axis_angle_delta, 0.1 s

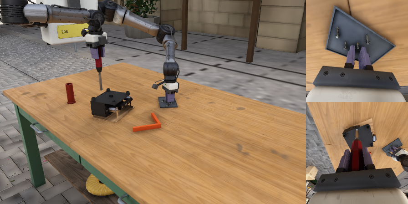R 410 -19 1061, -1 0 -100, -38 93 1, 30. L 519 337 781, 0 -1 -100, -98 21 0, 14. Base. Camera 1633 -539 1363, -76 52 -39, 57 82 -2

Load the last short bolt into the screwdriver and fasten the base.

right position: 0.0 0.0 0.1; gripper: 0.0
left position: 0.0 0.0 1.2; rotation: -0.01 0.00 -1.00 2.5; gripper: 1.1
base: 0.0 0.0 0.0
